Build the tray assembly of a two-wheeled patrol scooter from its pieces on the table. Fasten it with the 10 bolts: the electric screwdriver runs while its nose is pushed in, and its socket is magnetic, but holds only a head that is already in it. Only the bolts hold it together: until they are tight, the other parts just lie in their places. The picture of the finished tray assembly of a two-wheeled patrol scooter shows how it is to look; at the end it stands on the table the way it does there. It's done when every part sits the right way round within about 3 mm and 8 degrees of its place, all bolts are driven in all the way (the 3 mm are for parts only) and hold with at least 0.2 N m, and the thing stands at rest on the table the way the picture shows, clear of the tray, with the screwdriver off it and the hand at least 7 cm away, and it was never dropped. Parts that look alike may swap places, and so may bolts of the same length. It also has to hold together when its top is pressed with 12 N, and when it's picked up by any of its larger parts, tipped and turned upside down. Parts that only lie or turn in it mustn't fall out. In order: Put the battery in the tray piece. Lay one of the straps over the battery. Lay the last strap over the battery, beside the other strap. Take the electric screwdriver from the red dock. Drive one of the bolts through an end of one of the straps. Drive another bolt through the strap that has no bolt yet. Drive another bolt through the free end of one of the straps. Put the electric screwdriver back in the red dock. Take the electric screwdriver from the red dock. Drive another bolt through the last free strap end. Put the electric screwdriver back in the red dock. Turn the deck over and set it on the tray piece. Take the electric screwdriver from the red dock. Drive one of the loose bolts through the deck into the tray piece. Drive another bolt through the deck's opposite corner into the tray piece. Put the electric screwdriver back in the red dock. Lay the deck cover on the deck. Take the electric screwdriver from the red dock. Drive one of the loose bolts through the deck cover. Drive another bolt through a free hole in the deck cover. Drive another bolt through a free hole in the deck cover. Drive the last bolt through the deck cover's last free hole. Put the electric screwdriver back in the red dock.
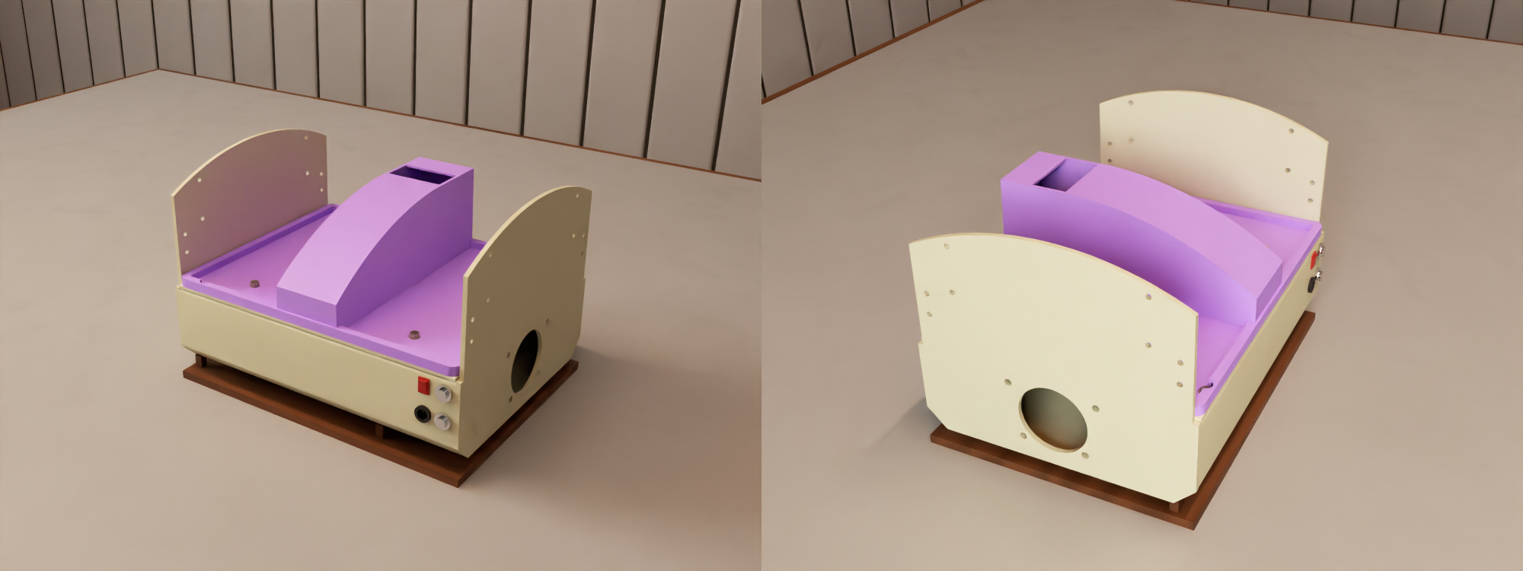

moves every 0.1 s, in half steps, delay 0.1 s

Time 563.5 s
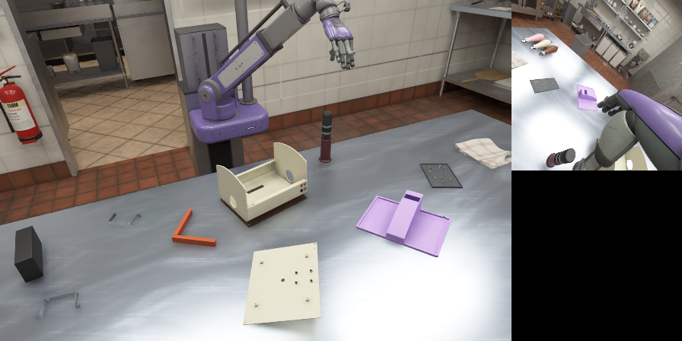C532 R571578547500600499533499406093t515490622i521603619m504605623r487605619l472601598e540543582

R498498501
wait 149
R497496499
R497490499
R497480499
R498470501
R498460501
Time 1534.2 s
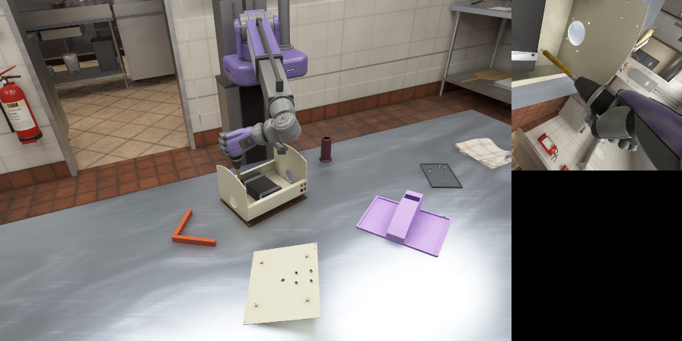C532 R470624499438518577428526436000t537565602i519531575m505528574r492526568l481528564e517597503

hold
hold
hold
hold
hold
Rm500501499
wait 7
Rm500500498
Ri500499477
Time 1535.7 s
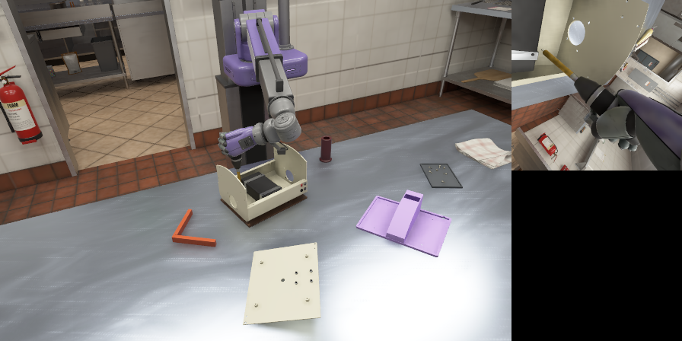C532 R470624499438518577428526436000t537565602i519531575m505529574r492526568l481528564e517597503

hold
Rm500499499
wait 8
Rm500500498
hold
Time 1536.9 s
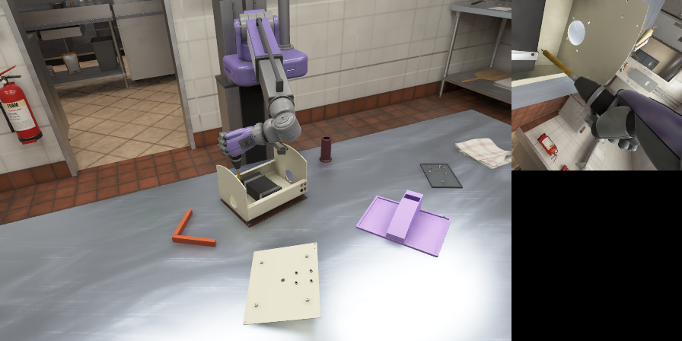C532 R470624499438518577428526436000t537565602i519531575m505529574r492526568l481528564e517597503

hold
hold
Ri501499477
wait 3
Rm501501499
hold
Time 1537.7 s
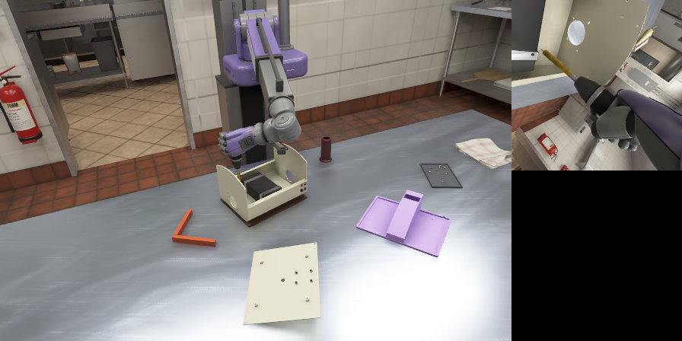C532 R470624499438518577428526436000t537565602i519531575m506529574r492526568l481528564e517597503

hold
hold
Rm500500498
hold
hold
hold
Rm499500499
hold
hold
hold
Rm500499498
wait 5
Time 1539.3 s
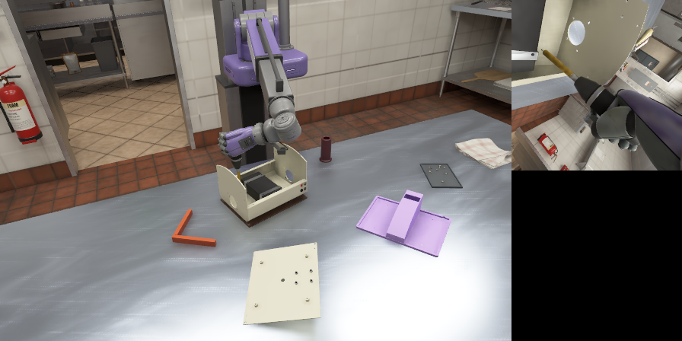C532 R470624499438518577428526436000t537565602i519531575m505529574r492526568l481528564e517597503

Rt498509494
Rm501500499
hold
Ri500499477
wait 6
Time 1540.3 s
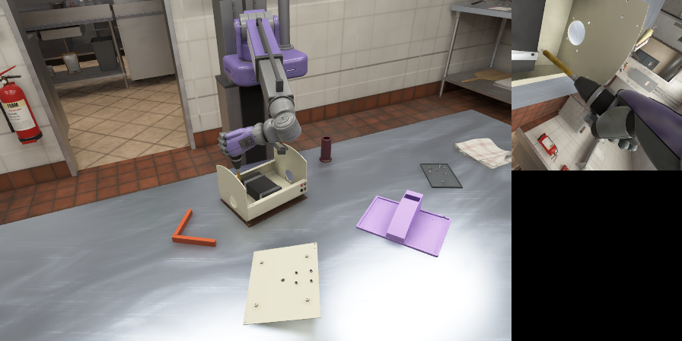C532 R470624499438518577428526436000t537565601i519531575m506529574r492526568l481528564e517597503

Rm499500499
R501500502
R502504506
R504506507t497510494
R504506507r500502483
R506506504
